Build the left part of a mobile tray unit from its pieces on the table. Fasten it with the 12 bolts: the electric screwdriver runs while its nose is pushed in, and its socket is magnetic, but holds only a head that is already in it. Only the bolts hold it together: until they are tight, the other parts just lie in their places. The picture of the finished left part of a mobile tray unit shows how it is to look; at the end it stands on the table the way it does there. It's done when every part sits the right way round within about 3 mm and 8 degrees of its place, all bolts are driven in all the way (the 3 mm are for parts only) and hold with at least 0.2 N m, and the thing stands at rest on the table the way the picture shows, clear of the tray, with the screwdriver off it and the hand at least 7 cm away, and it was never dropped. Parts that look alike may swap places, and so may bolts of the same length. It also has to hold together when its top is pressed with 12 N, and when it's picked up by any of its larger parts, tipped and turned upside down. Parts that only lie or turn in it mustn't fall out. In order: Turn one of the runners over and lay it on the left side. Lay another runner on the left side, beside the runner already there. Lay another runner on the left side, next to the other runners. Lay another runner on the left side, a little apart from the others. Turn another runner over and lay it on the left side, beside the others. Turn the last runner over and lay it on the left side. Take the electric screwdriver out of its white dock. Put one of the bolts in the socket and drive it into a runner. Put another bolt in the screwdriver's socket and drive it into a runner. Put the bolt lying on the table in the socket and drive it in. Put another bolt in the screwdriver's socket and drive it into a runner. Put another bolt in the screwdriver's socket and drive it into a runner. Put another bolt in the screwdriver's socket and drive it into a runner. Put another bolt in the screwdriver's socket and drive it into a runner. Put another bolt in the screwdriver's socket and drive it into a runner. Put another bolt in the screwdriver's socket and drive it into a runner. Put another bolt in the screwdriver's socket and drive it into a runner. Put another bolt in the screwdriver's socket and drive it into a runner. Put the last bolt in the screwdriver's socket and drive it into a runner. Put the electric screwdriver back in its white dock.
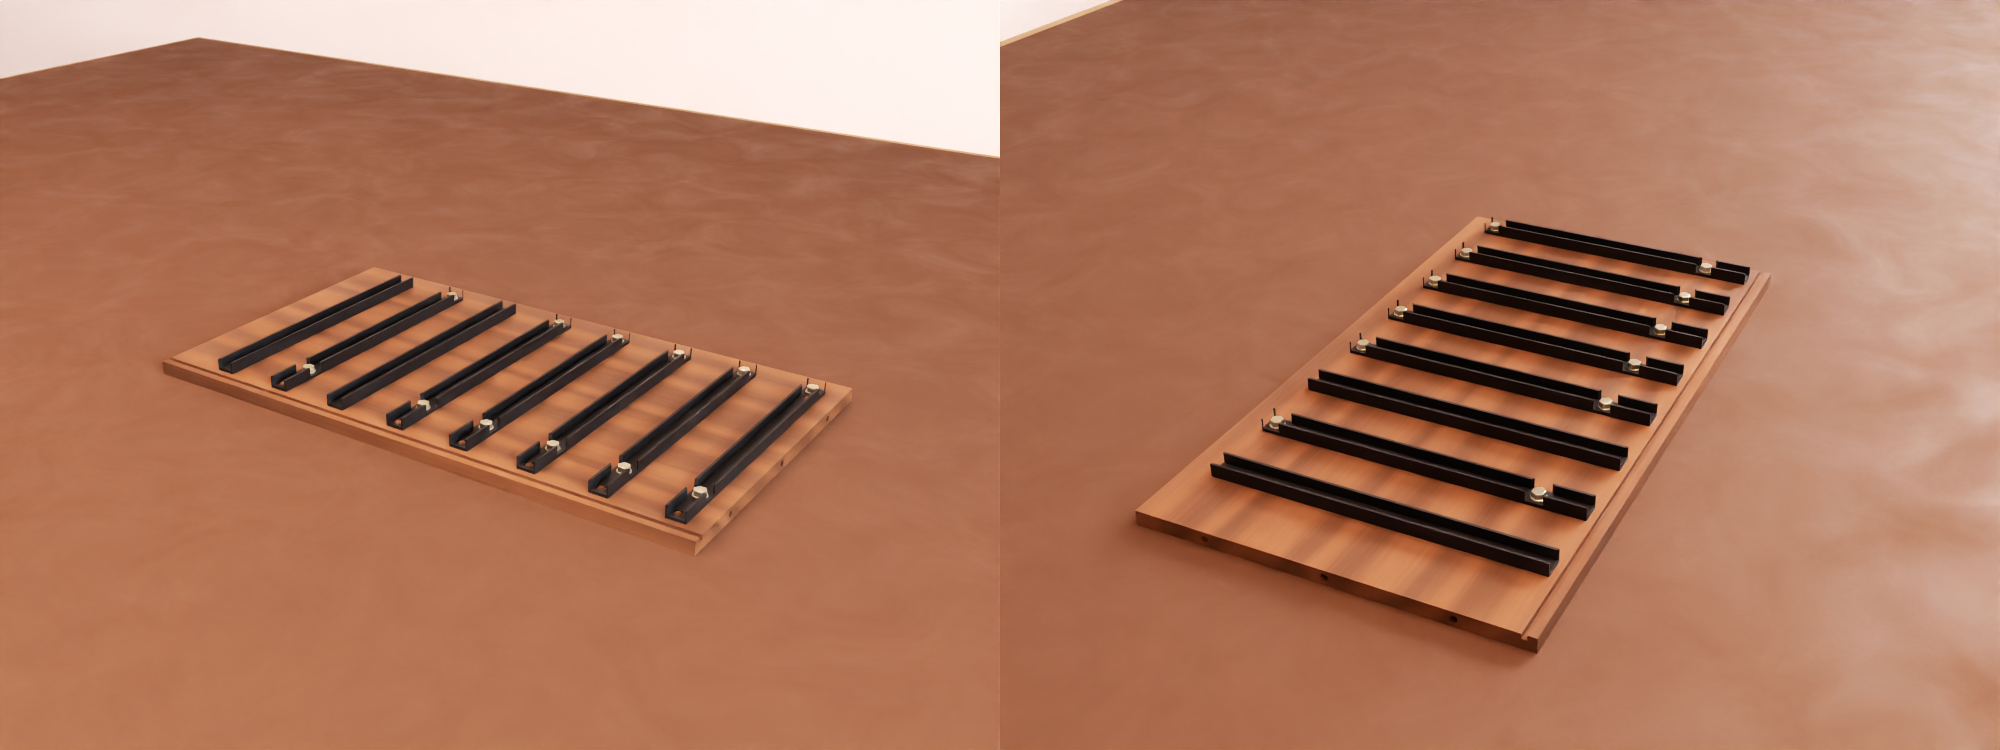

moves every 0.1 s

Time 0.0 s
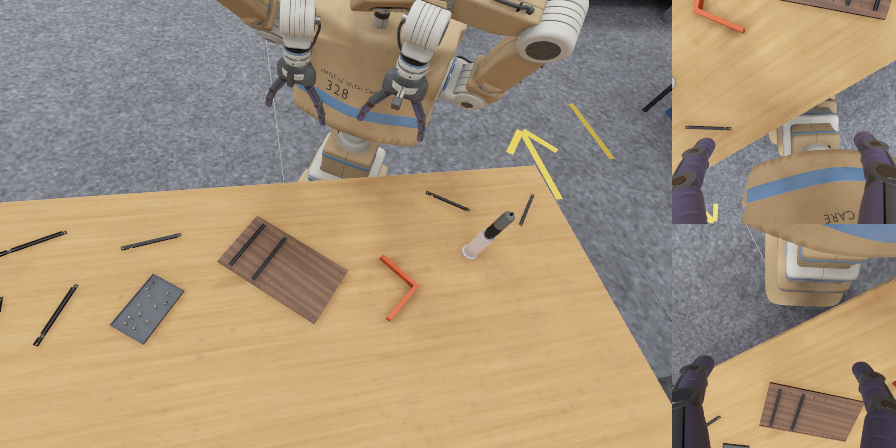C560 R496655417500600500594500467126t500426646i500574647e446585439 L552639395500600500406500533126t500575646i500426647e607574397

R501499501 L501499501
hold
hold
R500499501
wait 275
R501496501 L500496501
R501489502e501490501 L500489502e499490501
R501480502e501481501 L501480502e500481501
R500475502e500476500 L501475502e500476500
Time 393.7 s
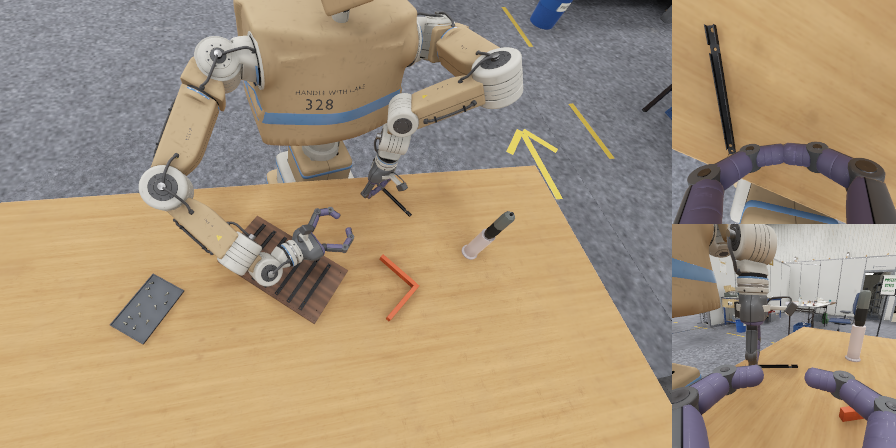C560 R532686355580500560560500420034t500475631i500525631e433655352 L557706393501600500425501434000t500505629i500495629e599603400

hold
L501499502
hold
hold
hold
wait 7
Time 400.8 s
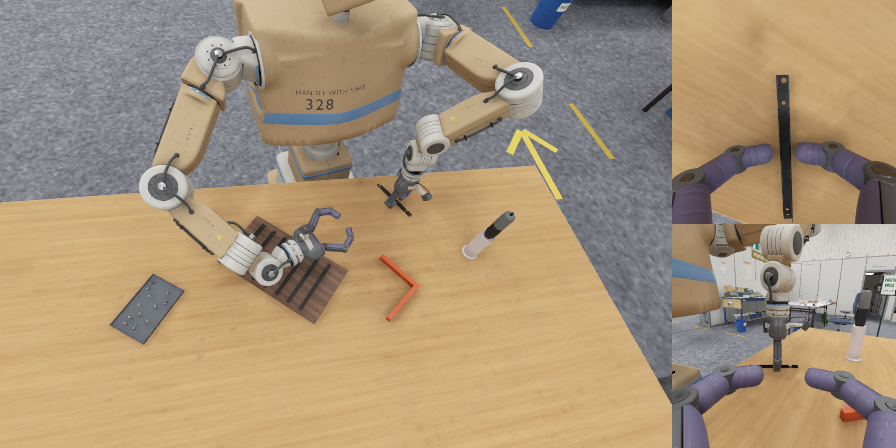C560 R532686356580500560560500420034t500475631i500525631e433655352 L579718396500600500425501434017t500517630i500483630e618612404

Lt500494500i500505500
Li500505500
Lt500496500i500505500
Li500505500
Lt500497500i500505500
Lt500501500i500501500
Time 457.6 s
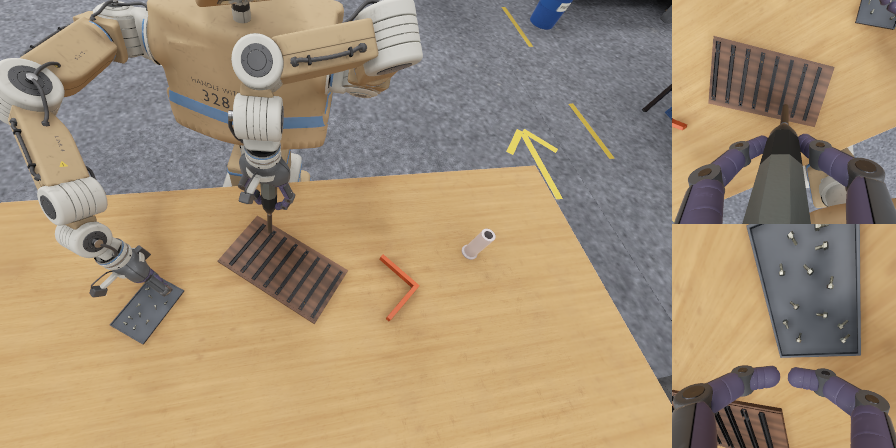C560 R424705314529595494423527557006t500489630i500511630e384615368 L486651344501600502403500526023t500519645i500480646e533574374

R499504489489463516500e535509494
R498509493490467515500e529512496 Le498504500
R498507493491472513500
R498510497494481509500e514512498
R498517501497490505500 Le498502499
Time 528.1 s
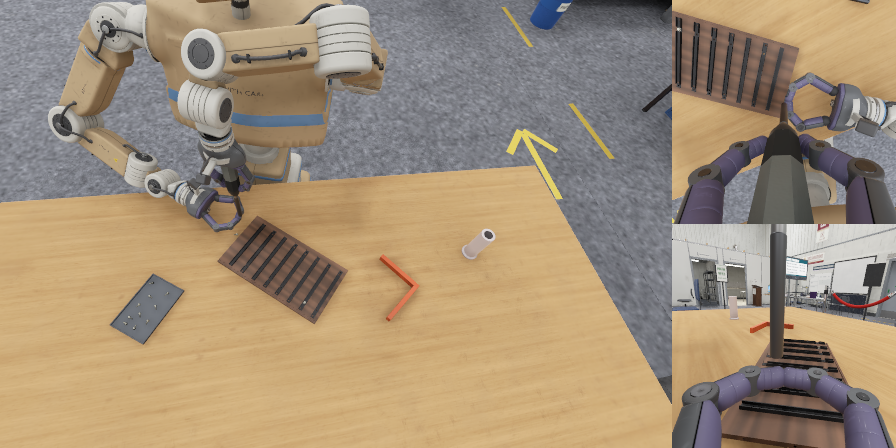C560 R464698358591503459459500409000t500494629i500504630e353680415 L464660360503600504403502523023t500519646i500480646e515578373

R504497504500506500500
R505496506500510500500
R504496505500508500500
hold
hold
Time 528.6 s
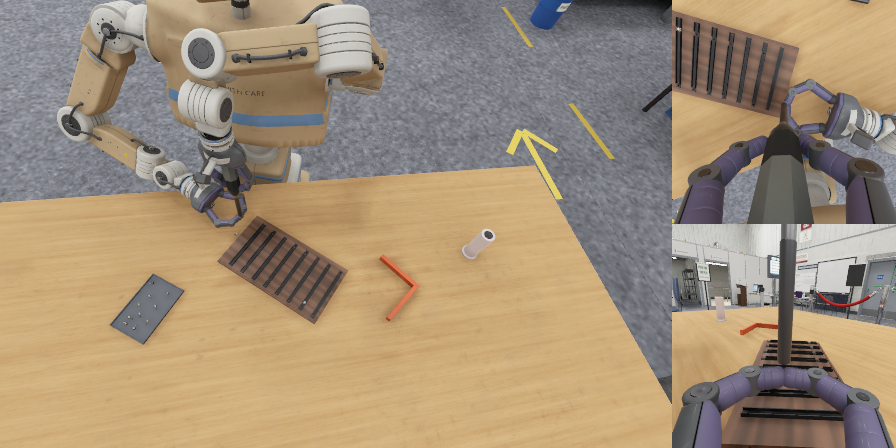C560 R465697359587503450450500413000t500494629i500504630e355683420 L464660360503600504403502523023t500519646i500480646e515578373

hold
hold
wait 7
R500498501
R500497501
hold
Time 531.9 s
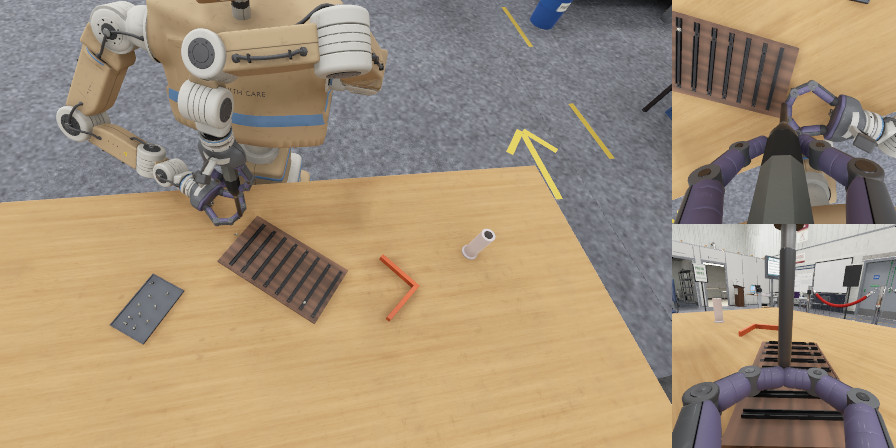C560 R464696360586503450450501414000t500494629i500504630e355683419 L464660360503600504403502523023t500519646i500480646e515578373

R501500500
R501503500
R502505500
R502506500
R501504500
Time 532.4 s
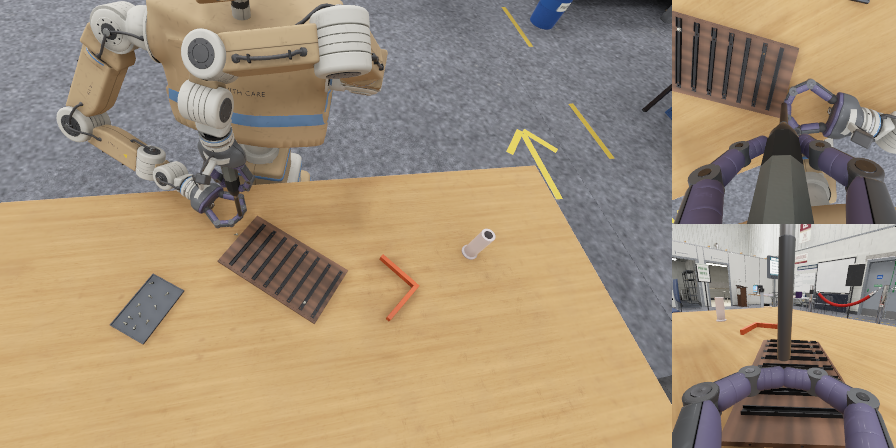C560 R465698359587503450450501413000t500494629i500504630e355683419 L464660360503600504403502523023t500519646i500480646e515578373

hold
hold
R501499501
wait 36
L501497501
L502489500500500501500
L503483498501501502500
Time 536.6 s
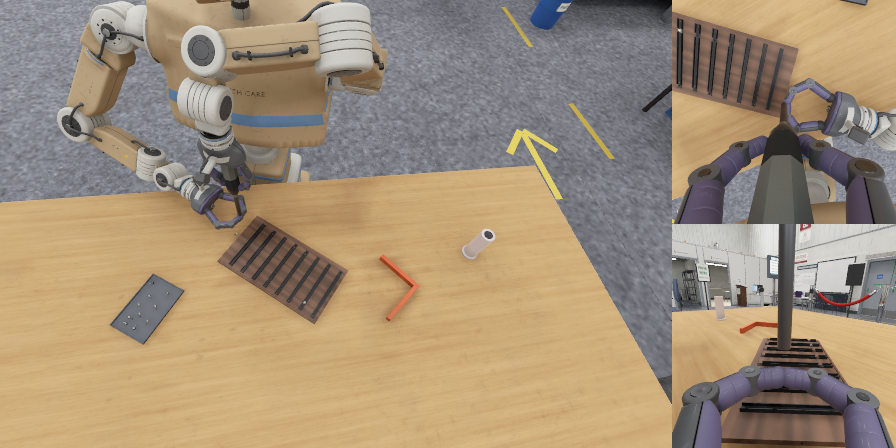C560 R464698359587503450450501413000t500494629i500504630e355683419 L464658360502600504403501523023t500519646i500480646e515578373

L508486496503504507500
L513495493505506511500
L517500492506508514500
L517501493507508515500
L517502493507508515500e544515486
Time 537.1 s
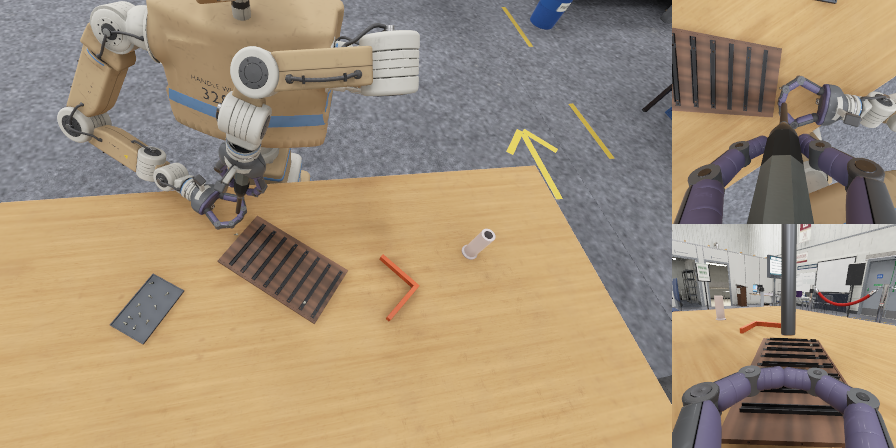C560 R465698359587503450450501413000t500494629i500504630e355683419 L470656356481597514409477533023t500519646i500480646e534581367

L517503492507508515500
L517503491507509515500
L517502491507508514500
L514501492506507513500
L511500494505506511500
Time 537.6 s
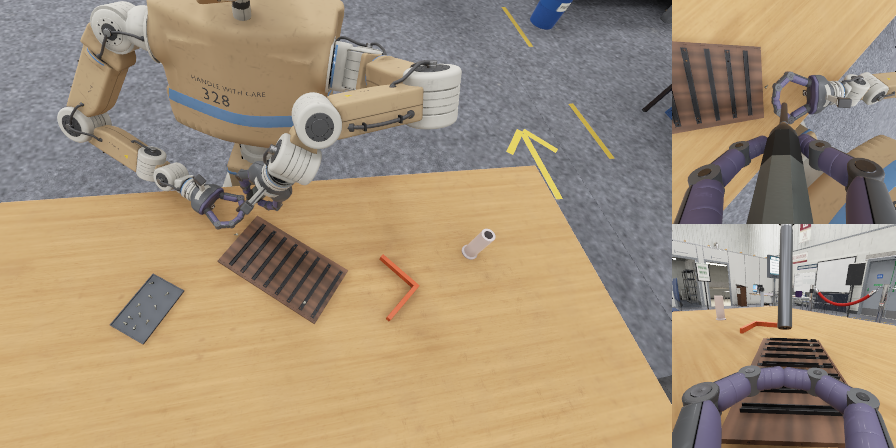C560 R465698359587503450450501413000t500494629i500504630e355683419 L478658352460587528423452542023t500519645i500480646e553590364

L507500497503504507500
L503499499501501502500
L500498501
hold
hold
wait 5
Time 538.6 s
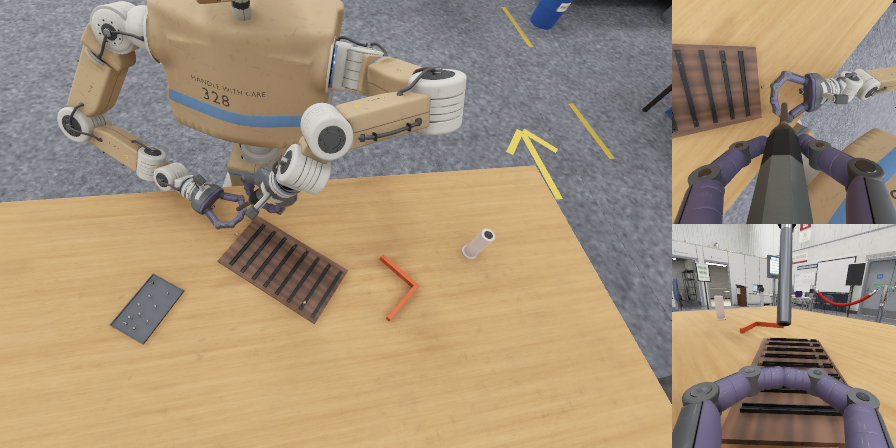C560 R465698359587503450450501413000t500494629i500504630e355683419 L479659351458585530426448542023t500519645i500480646e557592364

hold
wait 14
L496497504498498496500
L491497507496495491500
L487497511494493487500
L486497513493492486500
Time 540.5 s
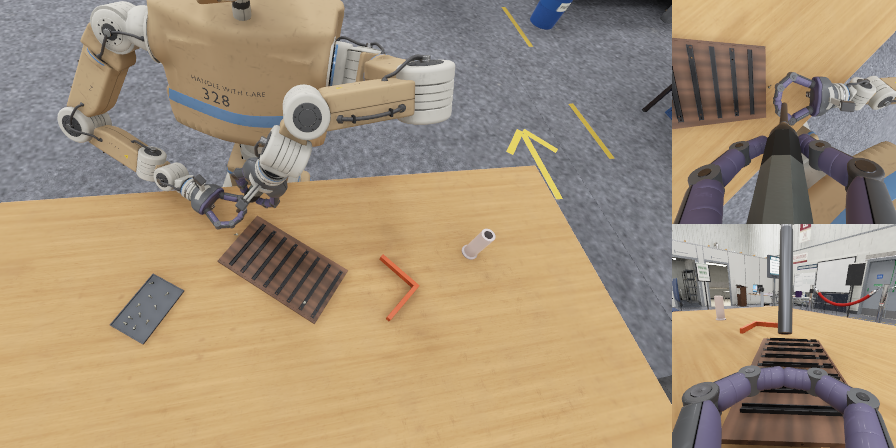C560 R465698359587503450450501413000t500494629i500504630e355684419 L475658354468592523416461539023t500519645i500480646e550588364

L486497513494491485500
L486497512494491485500
L486497511493492485500
L487496511493492486500
L487497512494492486500i500534483
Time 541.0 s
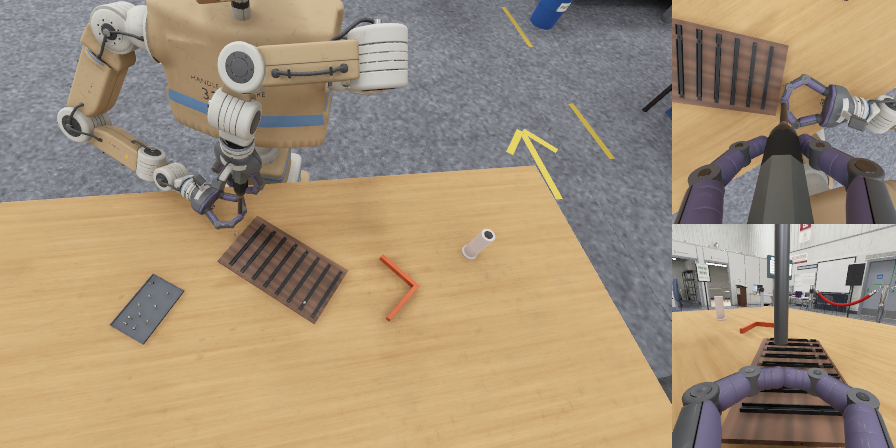C560 R465698359587503450450501413000t500494629i500504630e355684419 L468658359492599510404489527023t500519646i500480646e529580369

L488499512494492487500
L492504509496495491500
L497507505498498496500
L500506502
hold
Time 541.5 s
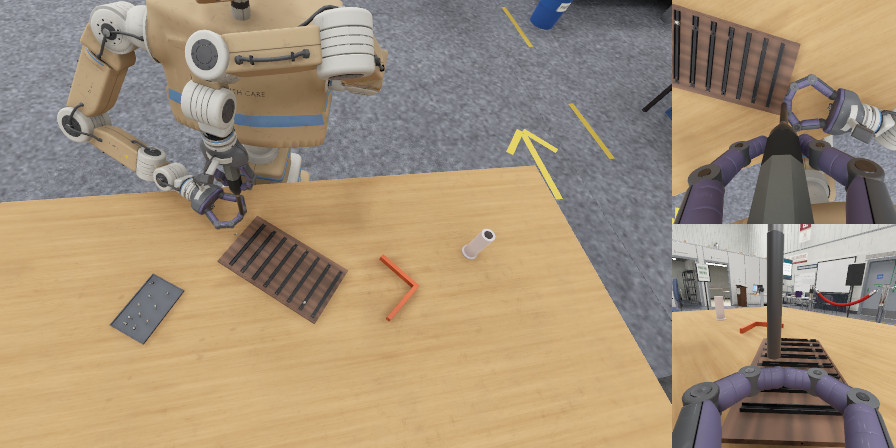C560 R465698359587503450450501413000t500494629i500504630e355684419 L464661361503600505402501522023t500519646i500480646e516579372

L501499501500500500500
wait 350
Lt500477490
hold
hold
hold
hold
hold
hold
hold
hold
hold
hold
hold
hold
hold
hold
hold
hold
hold
hold
hold
hold
hold
hold
hold
hold
hold
hold
hold
hold
hold
hold
hold
hold
hold
hold
hold
hold
hold
hold
hold
hold
hold
hold
hold
hold
hold
hold
hold
hold
hold
hold
hold
hold
hold
hold
hold
hold
hold
hold
hold
hold
hold
hold
hold
hold
hold
hold
hold
hold
hold
hold
R500499500500500501500
R492497494503499506500t500501499i500498498
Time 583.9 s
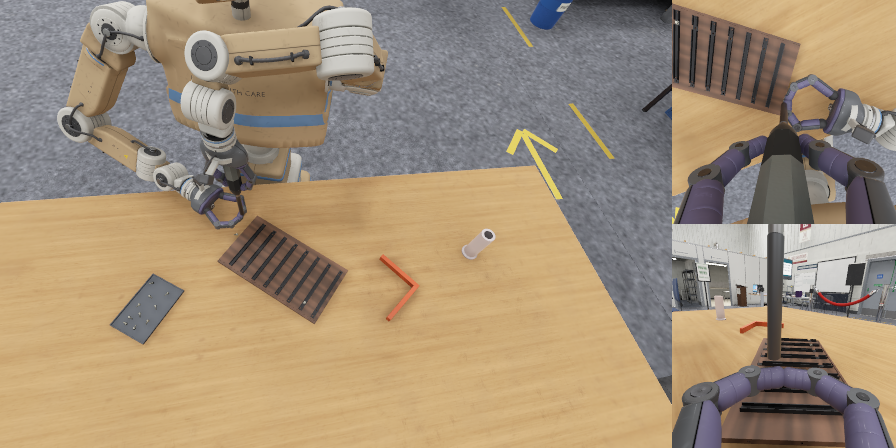C560 R464698359587503450450501413000t500494629i500504630e355683419 L464661361503600505402501522023t500519646i500480646e516579372

R482496488507498512500t500497500i500503500
R472494481511497519500t500495501i500506501
R465494477513497525500t500495501i500506501
R459494473515497528500
R457496473516496529500t500499500
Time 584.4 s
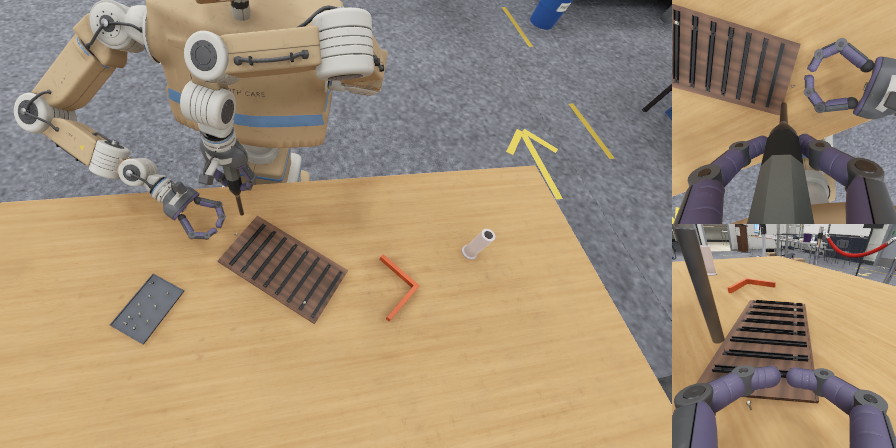C560 R450698349581540458454499411005t500489630i500510630e344665405 L464661361503600505402502522023t500519646i500480646e516579372

R456499471516496529500e500442452
R457501471516496530500
R459505470517497530500
R460508470518496530500
R462511472518496529500
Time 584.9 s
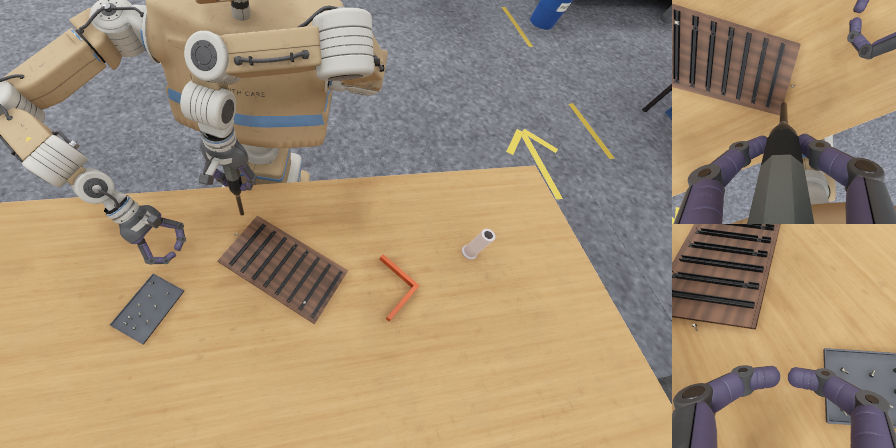C560 R427701332550584479460501408006t500489630i500511631e352640383 L464661361503600505402502522023t500519646i500480646e516579372

R464513474517496528500e559461456
R469513477514496524500e562464464
R475512480510497519500
R484513487506499513500e548490483
R493514495502499508500
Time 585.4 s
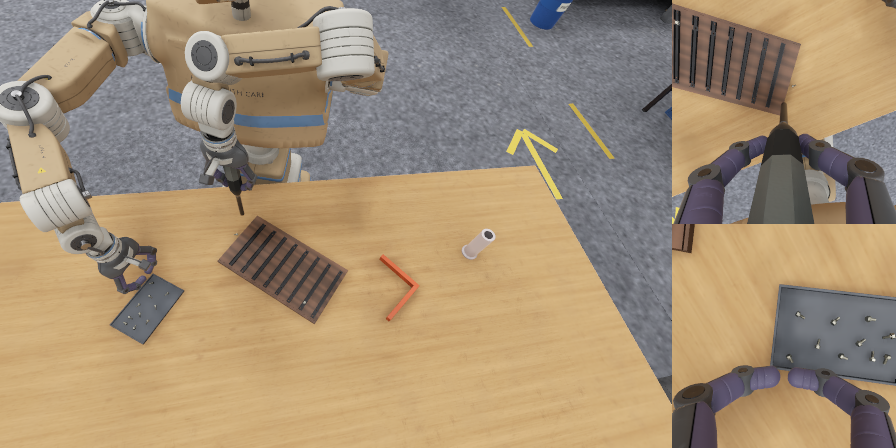C560 R412709321517599500464507407006t500489630i500511631e379626368 L465661361503600505402502522023t500519646i500480646e516579372

R497515499500499504500
R500515501
R501509501
R501502501
hold
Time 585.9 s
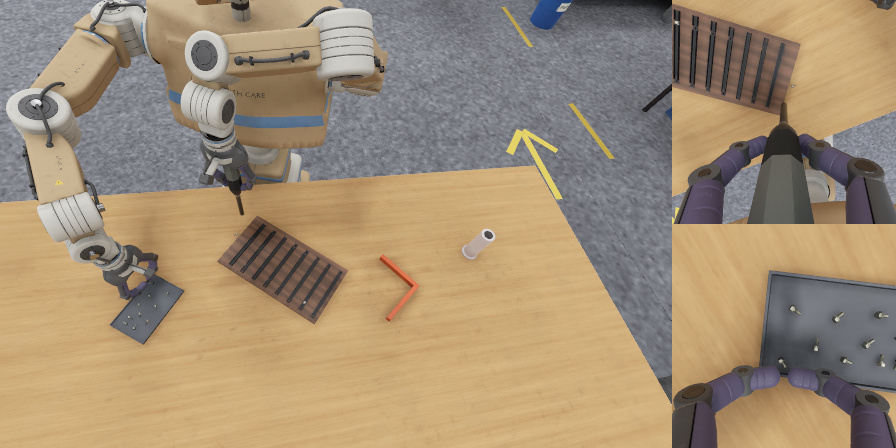C560 R411715320513599501465505407006t500489630i500511631e383629368 L464661361503600505402501522023t500519646i500480646e516579373

hold
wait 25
R502500502500499500500
R503502502500497500500
R503503502500497500500
R502503502500497500500
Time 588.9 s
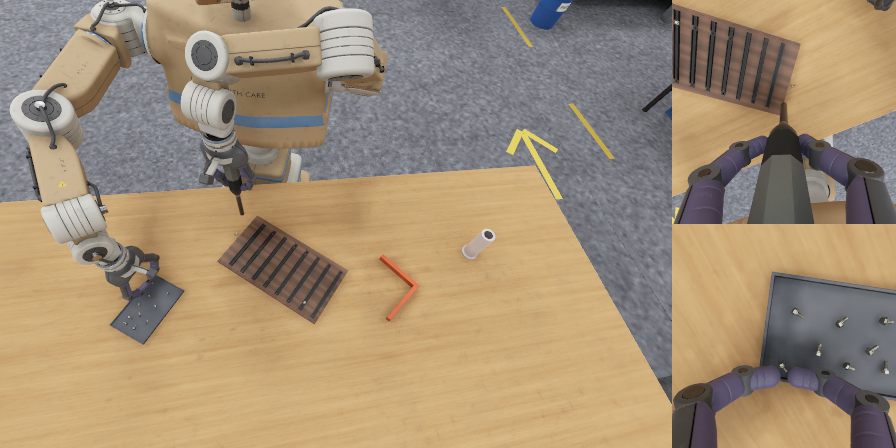C560 R411717320514599501467506406006t500489630i500511631e384630367 L464661361503600505402501522023t500519646i500480646e516579373

R501502502
R501502502
R501501502
R501501502
R500502502
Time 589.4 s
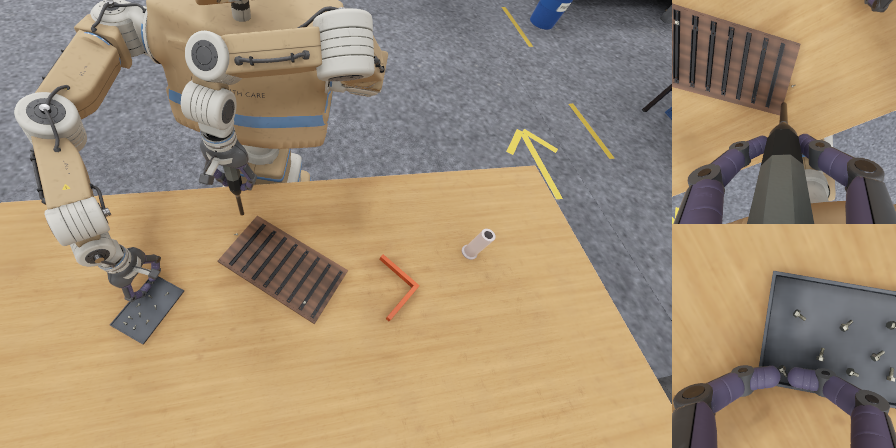C560 R412718320514599501469506405006t500489630i500511631e385631367 L464661361503600505402501522023t500519646i500480646e516579373

R500502502
R500502502
hold
Ri500501501
Rt500499501
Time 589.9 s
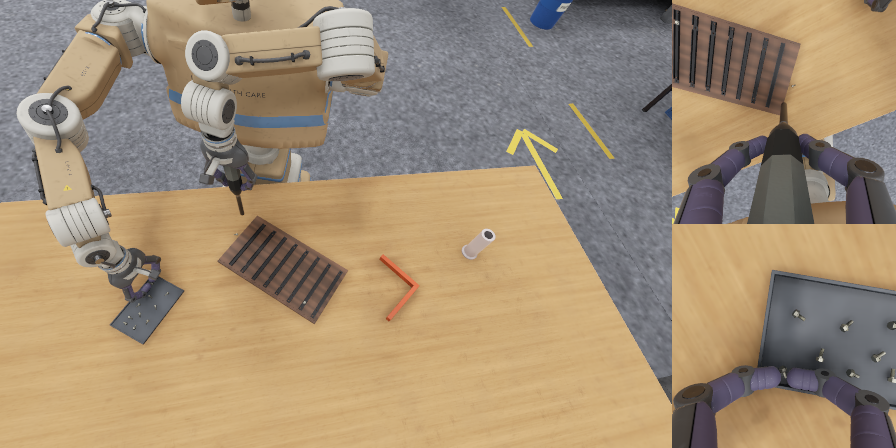C560 R412719320514599501469506405004t500489629i500510629e385631367 L465661361503600505402501522023t500519646i500480646e516579373

R500498502i500501502
hold
R501499502t500499501i500502502
hold
R501499503
hold
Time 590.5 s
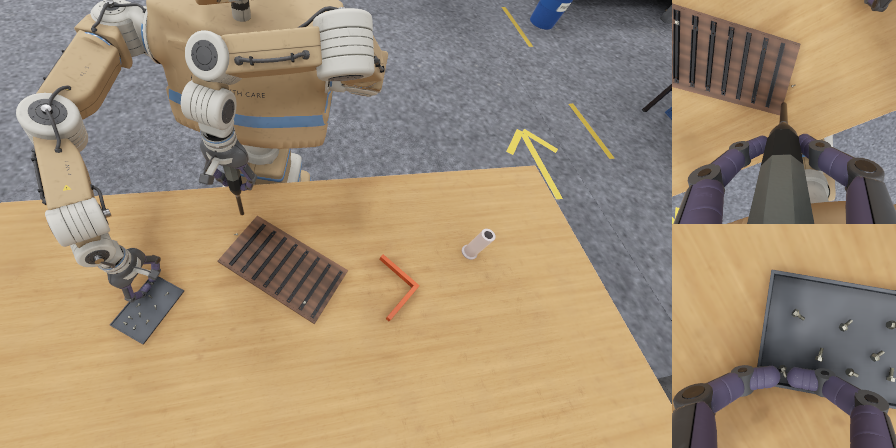C560 R412719320514599501469505405006t500488630i500511630e385631367 L464661361503600505402501522023t500519646i500480646e516579373

hold
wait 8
Rt500505500i500495501
Ri500495500
R501500503t500505500i500495500
Rt500500499i500498499
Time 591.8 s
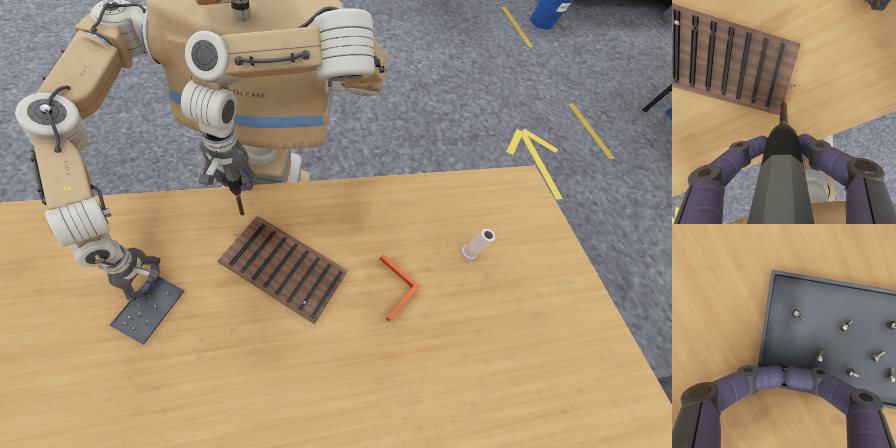C560 R412719320514599501469505405000t500493630i500507631e385631367 L464661361503600505402501522023t500519646i500480646e516579373

Rt500502498i500496497
Rt500503497i500494496
Rt500503498i500495497
hold
R500497502
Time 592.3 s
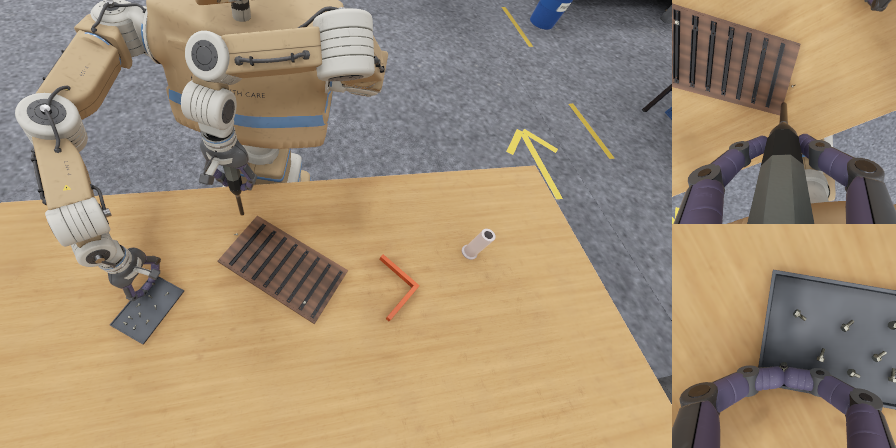C560 R412719320514599501469506405000t500493629i500506630e385631367 L464661361503600505402501522023t500519646i500480646e516579373

R501494503
R501490503
R500489502
R500491501
R501495502
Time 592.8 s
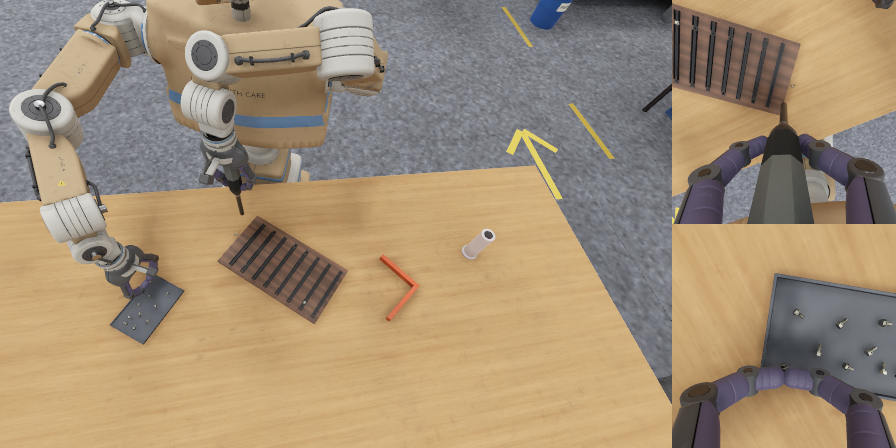C560 R412715320514599501469505405000t500493629i500506630e384629367 L464661361503600505402501522023t500519646i500480646e516579373

hold
R500498502
hold
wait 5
Ri500494497
hold
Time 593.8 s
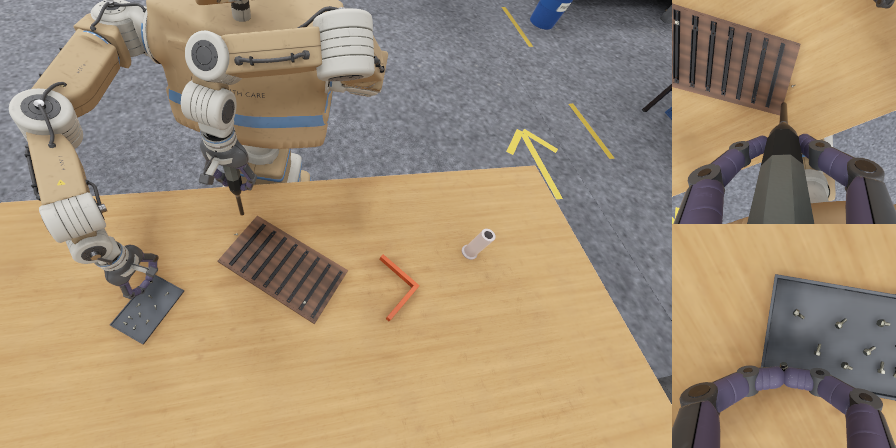C560 R412715320514599501469506405000t500493629i500506630e384629367 L464661361503600505402501522023t500519646i500480646e516579373

hold
hold
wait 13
R502490503 L501498500500506500500
R504481505499500498500 L501497498500513500500
R514478511495501489500 L501496497500516500500
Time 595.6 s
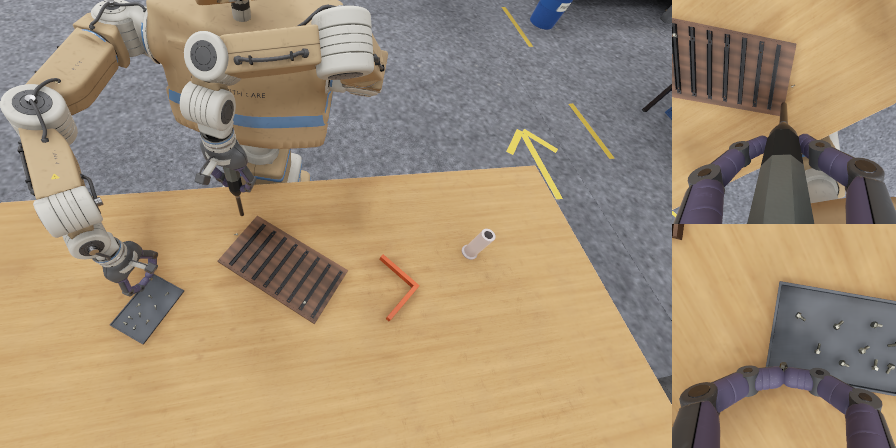C560 R413710321516599500469505405000t500493630i500506630e382627368 L465661360503600505406501533023t500519646i500480646e516578373

R525480518490502479500t500503499 L501496498500515501500
R532482524487503471500 L500496500500510501500
R535484527485503467500
R537487529484503466500
R539490531484504465500
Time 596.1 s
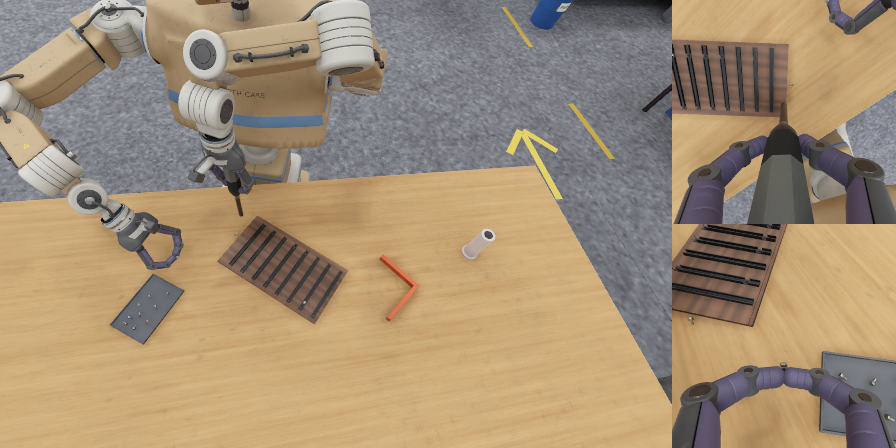C560 R431702333563574477465500406000t500493630i500506630e350641384 L464660360503600505410501544023t500519646i500480646e516577374

R542493531485503464500
R542496529485503465500
R542500528484503465500
R539502527485503467500
R532501523488503474500
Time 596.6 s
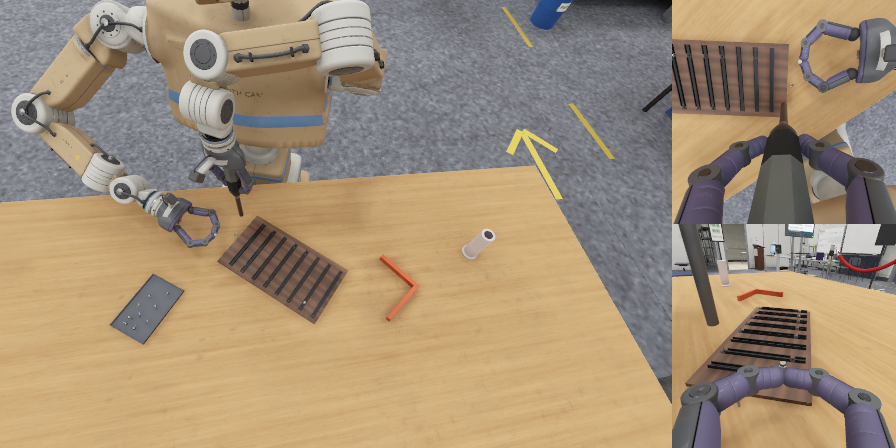C560 R451701348590521463461501408000t500493630i500506630e345667406 L464660360503600505410501544023t500519646i500480646e516577374

R528498519491503482500t500503498
R524495516495502490500
R523495516497501494500
R521496514i500494497
R519496512
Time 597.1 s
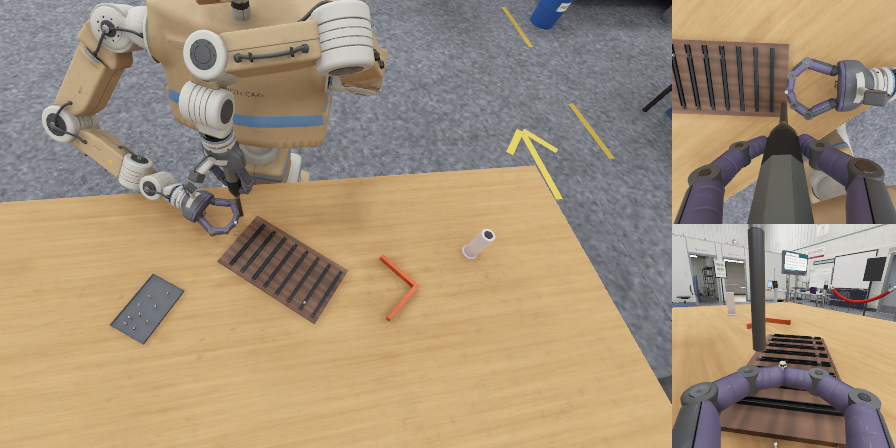C560 R463698356591506460459501409000t500493630i500505630e352678413 L464660360503600505410501544023t500519646i500480646e515577374

R513498508
hold
hold
Rt500504498
hold
hold
Lt500477489
hold
R501498501
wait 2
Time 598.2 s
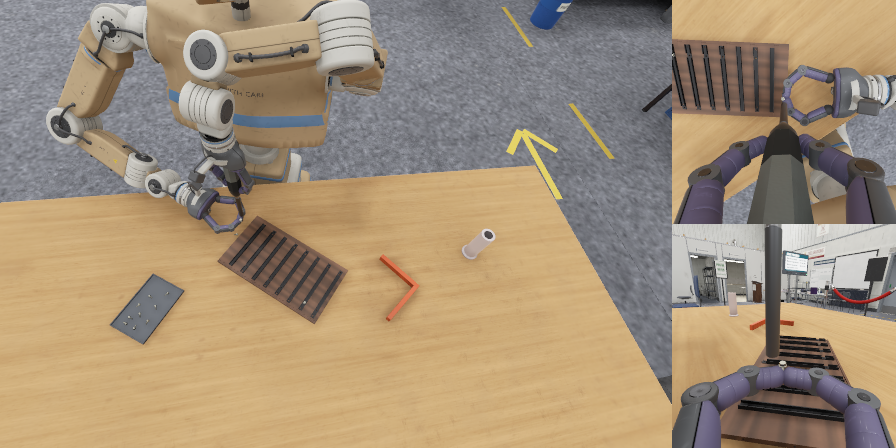C560 R465698357591506460459501409000t500493630i500505630e353680413 L464660360503600505410501544023t500519645i500480646e515577374

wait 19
R501498502
R502495507
R502494509
R502496506 L501498501
hold
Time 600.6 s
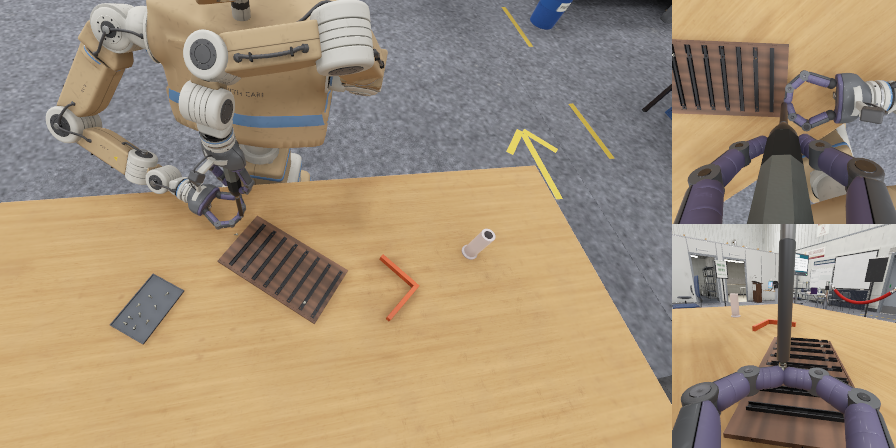C560 R465697360591506460459501409000t500493630i500505630e353680414 L464660360503600505410501544023t500519645i500480646e515577374

R501498501
hold
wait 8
R501499500
hold
R501498500
